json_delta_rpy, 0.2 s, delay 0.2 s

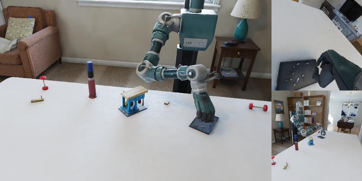R 580 50 48, -12 0 -99, 89 45 -11, 0, tips 18 37 106, 19 57 108, 6 43 74, -10 40 66, -21 39 60. Base. Camera 1398 -149 662, -85 -12 -51, -15 99 1

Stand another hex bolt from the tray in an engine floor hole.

{"arm": {"position": {"x": 0.6, "y": -0.1, "z": -15.3}}}
